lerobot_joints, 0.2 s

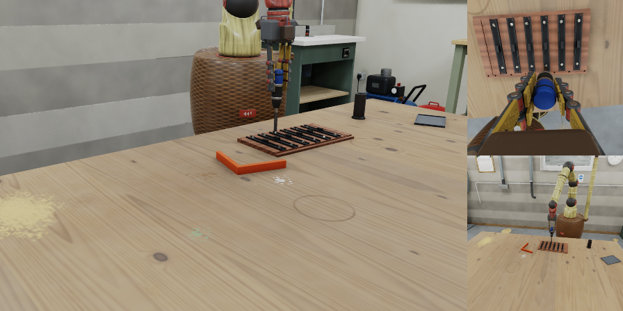R joints -3 0 38 108 2 33 -26, 476 27 162, 2 2 -100, 44 -90 -1, 31. Torso joints 213. Base. Camera 1772 -334 389, -93 17 -32, 17 98 2
{"j1.pos": -2.7, "j2.pos": 0.2, "j3.pos": 37.5, "j4.pos": 108.1, "j5.pos": 2.0, "j6.pos": 33.0, "j7.pos": -25.7, "grip.pos": 24, "t1.pos": 212.7, "forward.pos": 0.0, "left.pos": 0.0, "turn_left.pos": 0.0}

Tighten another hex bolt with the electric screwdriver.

{"j1.pos": -2.7, "j2.pos": 0.5, "j3.pos": 37.4, "j4.pos": 107.7, "j5.pos": 1.9, "j6.pos": 33.0, "j7.pos": -25.6, "grip.pos": 0, "t1.pos": 212.7, "forward.pos": 0.0, "left.pos": 0.0, "turn_left.pos": 0.0}
